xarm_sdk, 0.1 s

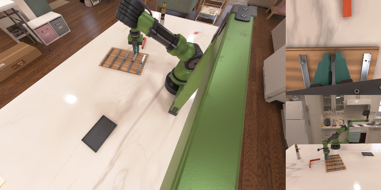R 377 -121 25, 0 -1 -100, -93 -37 0, 13. Camera 12 442 530, 24 -44 -87, -88 -48 0
arm.set_servo_cartesian([376.5, -121.5, 25.2, 179.8, -0.7, -68.4])
arm.set_gripper_position(115)

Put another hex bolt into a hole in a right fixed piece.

arm.set_servo_cartesian([375.0, -118.9, 31.3, 179.8, -0.7, -68.3])
